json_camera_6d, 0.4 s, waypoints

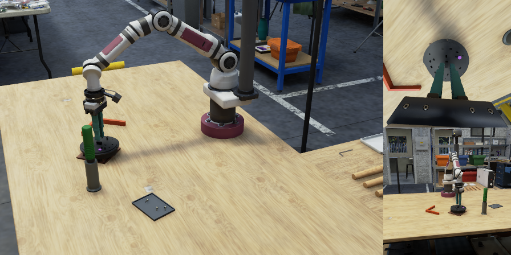R -325 28 1645, 1 89 45, -35 42 -83, 14. Camera 1605, -1 -89 -45
{"arm": {"position": [-0.325, 0.028, 1.645], "rotation": [0.936, 0.151, -0.318, -0.352, 0.424, -0.835], "gripper": 0.014}}

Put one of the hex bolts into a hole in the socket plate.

{"arm": {"position": [-0.212, 0.075, 1.556], "rotation": [0.994, -0.055, 0.097, 0.112, 0.447, -0.888], "gripper": 0.014}}
